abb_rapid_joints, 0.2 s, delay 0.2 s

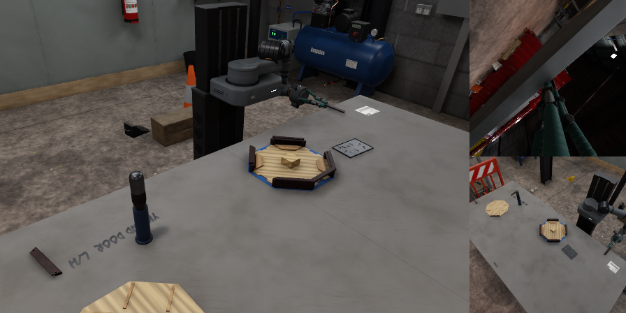R joints -84 -35 92 87 -96 110 -37, 217 436 8, 100 -1 1, 1 100 0, 11. Torso joints 665. Base. Camera 1186 -1046 715, -63 57 -52, 65 76 4
MoveAbsJ [-83.8,-35.1,92.0,87.1,-96.0,110.4,-36.6], vmax, fine, tool0;
g_MoveTo 10.8;
Set_torso [665.5];
Set_base [0.0,0.0,0.0];

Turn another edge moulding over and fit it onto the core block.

MoveAbsJ [-81.8,-37.7,87.7,90.8,-95.0,110.3,-30.2], vmax, fine, tool0;
g_MoveTo 6.2;
Set_base [0.0,0.2,0.0];
